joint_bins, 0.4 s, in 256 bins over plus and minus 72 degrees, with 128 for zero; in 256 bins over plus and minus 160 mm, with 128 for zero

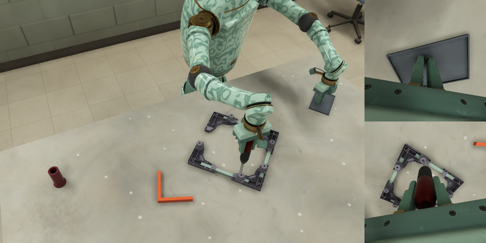R joints 97 58 -57 51 126 -144 -104, 550 -569 227, -2 1 -100, -50 -86 0, 32. L joints 88 5 -86 50 108 -99 57, 621 58 16, -1 0 -100, 32 95 0, 8. Torso joints 232. Base. Camera 774 -1204 1086, -41 51 -75, 78 63 0

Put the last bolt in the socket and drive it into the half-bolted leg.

128 128 128 128 128 128 128 0 127 128 128 128 127 129 127 0 128 128 128 128
